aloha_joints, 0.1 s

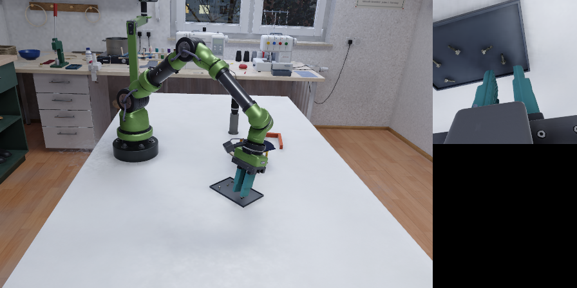R joints 30 46 -8 82 -29 67 -85, 365 -325 37, -21 -16 -96, 60 -80 0, 23. Camera 222 -1189 571, 7 91 -41, 100 -5 4
[0.519, 0.798, -0.144, 1.432, -0.503, 1.177, -1.483, 0.24]

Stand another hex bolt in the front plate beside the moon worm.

[0.520, 0.805, -0.143, 1.435, -0.501, 1.165, -1.480, 0.11]
